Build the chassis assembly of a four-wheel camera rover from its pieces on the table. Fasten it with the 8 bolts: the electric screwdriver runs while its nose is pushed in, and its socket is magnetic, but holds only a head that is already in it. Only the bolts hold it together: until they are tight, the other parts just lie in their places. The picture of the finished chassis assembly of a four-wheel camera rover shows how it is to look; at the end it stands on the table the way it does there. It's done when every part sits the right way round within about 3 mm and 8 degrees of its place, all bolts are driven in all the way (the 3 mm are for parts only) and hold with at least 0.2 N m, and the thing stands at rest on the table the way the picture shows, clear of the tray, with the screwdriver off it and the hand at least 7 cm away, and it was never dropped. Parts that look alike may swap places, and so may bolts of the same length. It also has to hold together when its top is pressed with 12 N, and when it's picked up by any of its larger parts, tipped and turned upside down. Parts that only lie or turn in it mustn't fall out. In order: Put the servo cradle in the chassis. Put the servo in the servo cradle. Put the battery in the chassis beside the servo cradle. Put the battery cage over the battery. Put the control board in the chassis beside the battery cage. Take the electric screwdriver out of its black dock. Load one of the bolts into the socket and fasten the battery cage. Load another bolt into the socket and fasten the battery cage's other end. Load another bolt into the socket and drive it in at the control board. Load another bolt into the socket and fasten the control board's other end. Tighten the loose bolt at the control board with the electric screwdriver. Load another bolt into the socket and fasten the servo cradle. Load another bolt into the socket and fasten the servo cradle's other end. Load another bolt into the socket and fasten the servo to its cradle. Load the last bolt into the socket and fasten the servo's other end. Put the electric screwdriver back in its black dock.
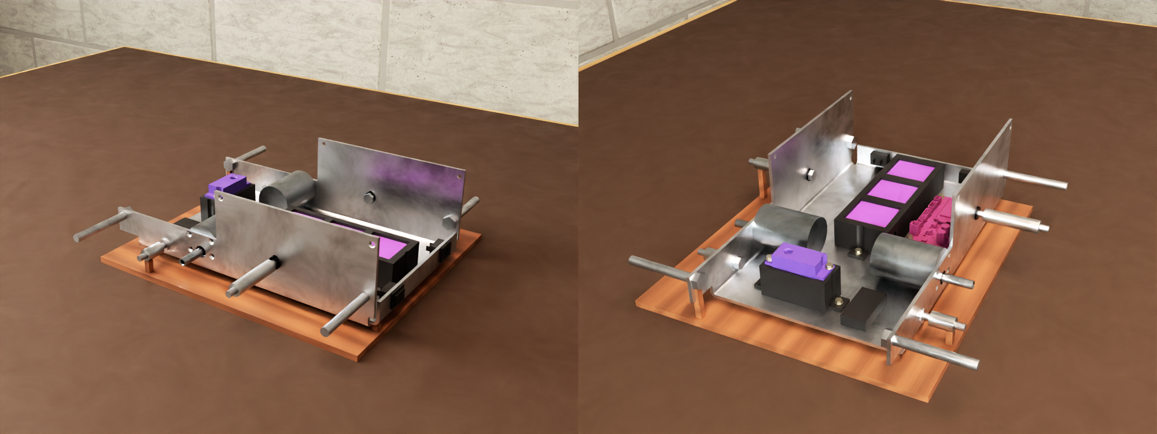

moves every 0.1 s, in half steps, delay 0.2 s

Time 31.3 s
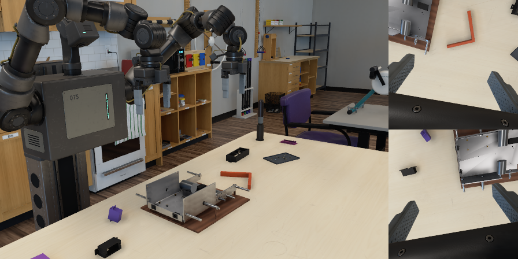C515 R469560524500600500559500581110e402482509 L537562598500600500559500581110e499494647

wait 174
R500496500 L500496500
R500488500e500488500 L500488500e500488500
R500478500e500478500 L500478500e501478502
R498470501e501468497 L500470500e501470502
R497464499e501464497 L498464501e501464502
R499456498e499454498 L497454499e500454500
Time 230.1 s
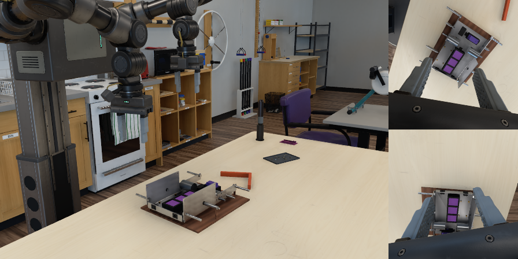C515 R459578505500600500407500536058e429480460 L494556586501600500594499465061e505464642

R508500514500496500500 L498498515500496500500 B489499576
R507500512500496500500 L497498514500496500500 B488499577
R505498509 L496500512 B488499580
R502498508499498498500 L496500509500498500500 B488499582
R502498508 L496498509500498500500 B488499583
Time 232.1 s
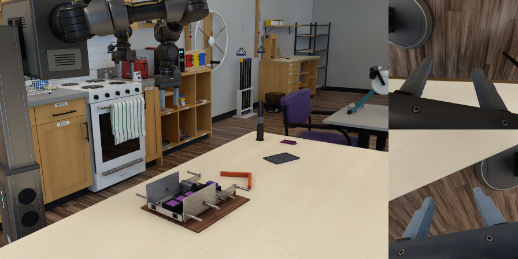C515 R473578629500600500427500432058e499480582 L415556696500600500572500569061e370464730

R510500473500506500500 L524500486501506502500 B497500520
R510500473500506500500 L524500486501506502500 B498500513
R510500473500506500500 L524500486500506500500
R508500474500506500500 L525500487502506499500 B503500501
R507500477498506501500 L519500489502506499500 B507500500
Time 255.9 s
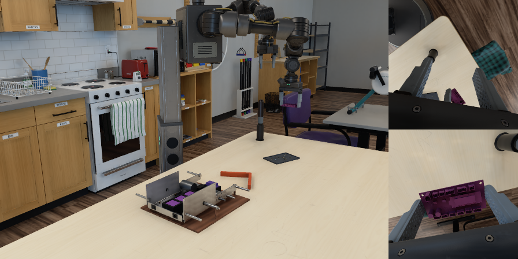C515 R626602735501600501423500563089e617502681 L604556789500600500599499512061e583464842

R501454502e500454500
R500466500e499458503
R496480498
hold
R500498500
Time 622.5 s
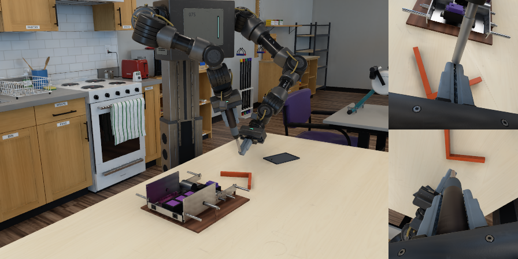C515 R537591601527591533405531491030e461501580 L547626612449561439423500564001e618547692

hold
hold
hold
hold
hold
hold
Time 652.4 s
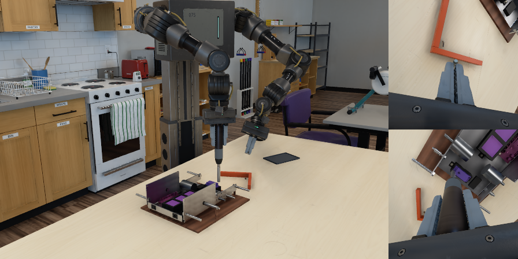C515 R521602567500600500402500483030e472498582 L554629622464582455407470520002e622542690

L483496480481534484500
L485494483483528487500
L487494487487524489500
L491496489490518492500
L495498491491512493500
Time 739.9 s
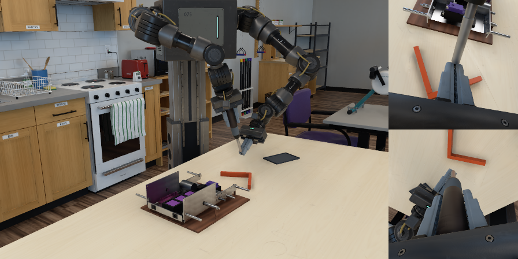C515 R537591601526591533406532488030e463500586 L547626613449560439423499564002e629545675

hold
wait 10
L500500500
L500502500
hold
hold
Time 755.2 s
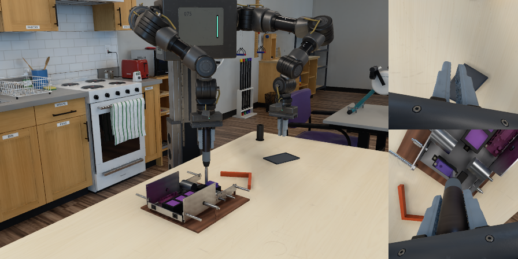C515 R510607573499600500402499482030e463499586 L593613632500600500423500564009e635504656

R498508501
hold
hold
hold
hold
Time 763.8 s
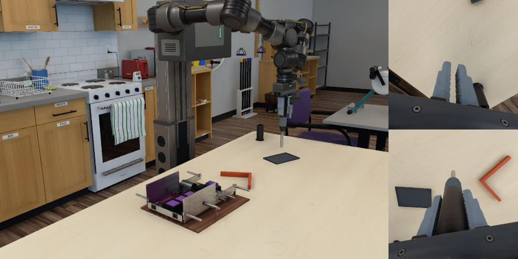C515 R592586621499600500435499424030e541485604 L619613720500600500400500500009e642504762

R500496504 B491499582
R499496503 L498498504 B491499583
B491499582
R498496497 L499498498 B491499580
R496498493 L501500495 B491499577
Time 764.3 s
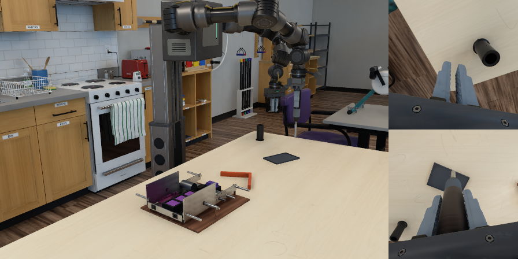C515 R615586661500600500464499407030e572486629 L609613763499600500406499467009e617504811

R496498489 L502500492 B492499575
R495498487500502500500 L503498489500502500500 B492499571
R495496484500504500500e500492488 L506498487502504499500 B492499567
R496498481500504500500 L508498486502504499500 B493499562
R497498479502504499500 L509500483500504500500 B494500557
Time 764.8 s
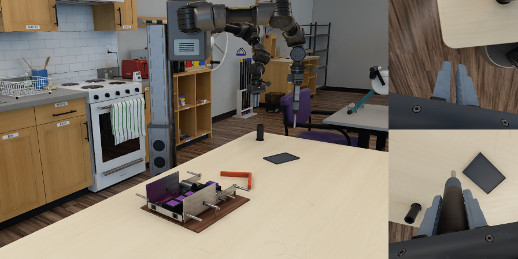C515 R623586700500600499492499400030e591485657 L588613796499600500419499442009e582504844

R496502477500504500500 L510502482500504500500 B495500552
R499496475500504500500 L515498482500504500500 B495500547
R501498474500506500500 L516498484500506500500 B495500541
R500498472500506500500 L516498484500506500500 B496500533
R499496468500506500500 L518498480500506500500 B498500527
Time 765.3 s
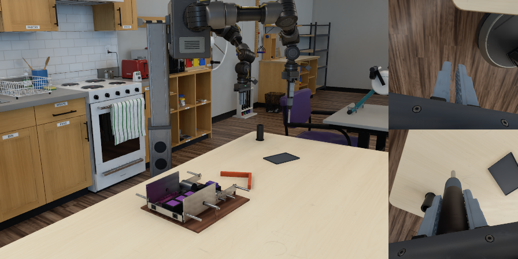C515 R622586725500600499509499400030e601484676 L571613813500600500430500428009e555504858

R499496468500506500500 L520500479500506500500 B498500520
R503498466501506502500 L522500478500506500500 B499500513
R501500467501506502500 L520500479500506500500 B499500506
R501498467500506500500 L520498479500506500500
R499498475500506500500 L515498482500506500500
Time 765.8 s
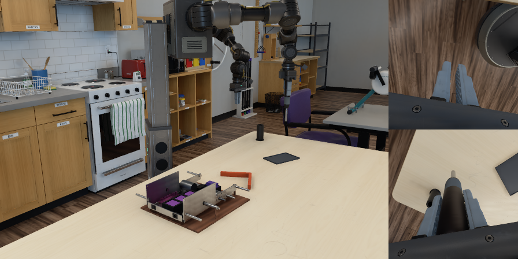C515 R620585730500600499513500401030e605484680 L566613816500600500433499426009e546504860

R500496484 L510498489
R498498492 L505500497
R499498498
R500498500 L500500500
hold
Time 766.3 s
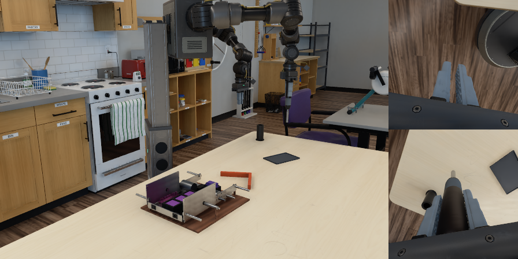C515 R621586724500600500509500400030e606484674 L569613813499600500430499428009e549505857

hold
R498496501 L497500499
hold
R500498500 L500500500
R497498502
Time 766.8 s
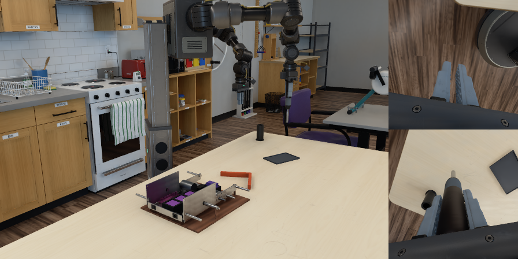C515 R621586724500600500509500400030e606484674 L569613813499600500430499428009e549505856

R486498511
R472498524
R459500536
R444500550
R429500561
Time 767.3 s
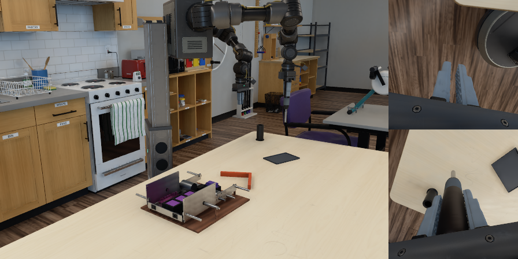C515 R618586727500600500509500400030e605484676 L569613813499600500430499428009e549505856

R425502566
R429504564
R437506559
R445510552
R456516540
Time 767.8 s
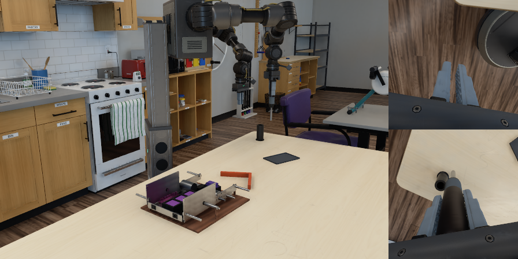C515 R602587741500600500509500400030e603487689 L569613813499600500430499428009e549505856

R471520529502500499500e488514535
R482522517
R491518505
R497512499
hold
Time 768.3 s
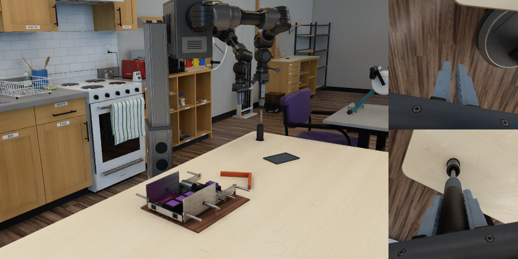C515 R591592753500600500509500400030e599492700 L569613813500600500430499428009e549505856

hold
hold
hold
hold
hold
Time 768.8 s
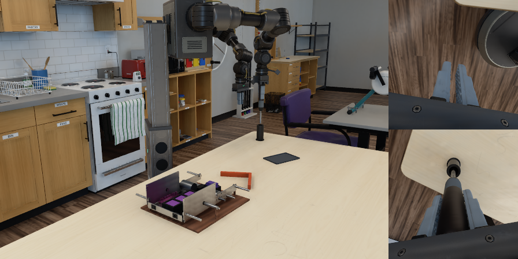C515 R590593753500600500509500400030e599493700 L569613813499600500430499428009e549505856

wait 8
R499500498
R497504499499500498500
R496512498
R496522498
R499532498
R500540500
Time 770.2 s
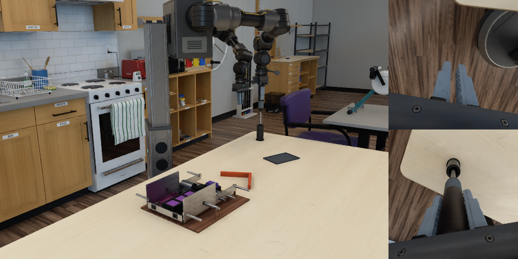C515 R590594753501600500509500400030e599494701 L569613813499600500430499428009e549505856

R500546500
R499546498
R499542498
R499536498
R500530500
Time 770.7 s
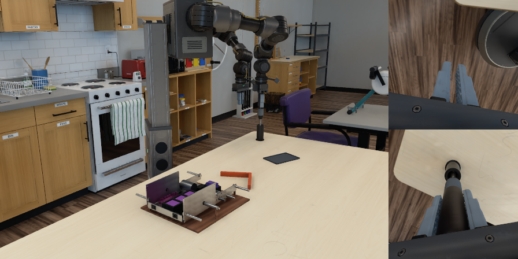C515 R590605752500600500509500400030e597503702 L569613813499600500430499428009e549505856

R498524501
R498516501
R500512500
R500508500
R500504500
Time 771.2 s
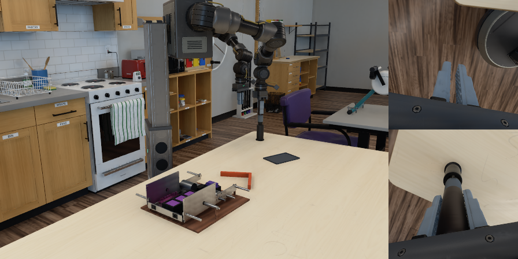C515 R590614752501600500509500400030e596509703 L569613813499600500430499428009e549505856

R500502500
hold
hold
hold
hold
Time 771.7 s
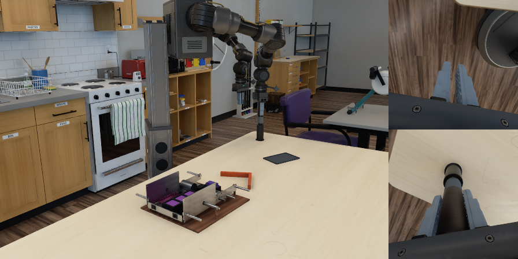C515 R590616752501600500509500400030e595510703 L569613813499600500430499428009e549505856

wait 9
R497500499500500500532
hold
hold
hold
hold
hold
R502496499
R502486499
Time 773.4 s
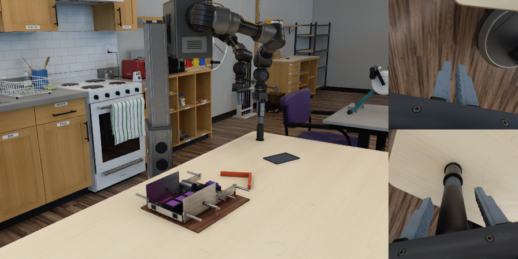C515 R590616752501600500509500400062e595510703 L569613813500600500430499428009e549505856

R500474500
R499458498
R499444498e511454496
R500430500
R498426501
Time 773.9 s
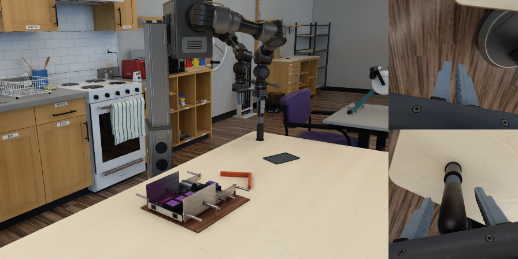C515 R590611752501600500509500400062e597507702 L569613813499600500430499428009e549505856

R498434501
R500444500
R500456500 L500498500
R500464500
R500474500
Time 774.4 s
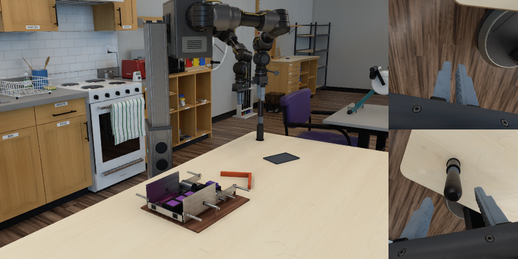C515 R590595752501600500509500400062e599493700 L569613813499600500430499428009e549505856

R500484500
R499494498
R499498498
hold
hold
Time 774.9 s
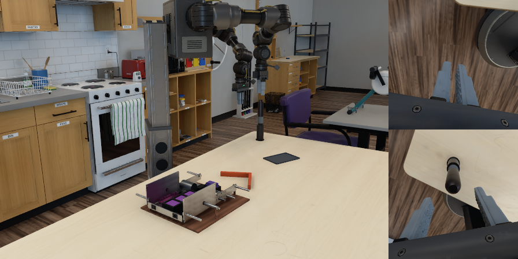C515 R590587752501600500509500400062e600489700 L569613813500600500430499428009e549504856

hold
hold
hold
hold
hold
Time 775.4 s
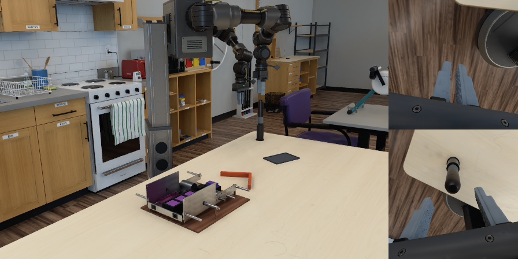C515 R590587752501600500509500400062e600489700 L569613813500600500430499428009e549504856

hold
hold
hold
hold
hold
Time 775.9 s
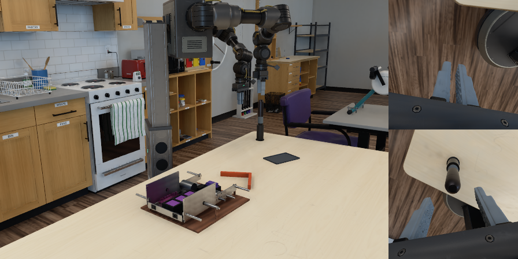C515 R590587752501600500509500400062e600489700 L569613813500600500430499428009e549504856

done
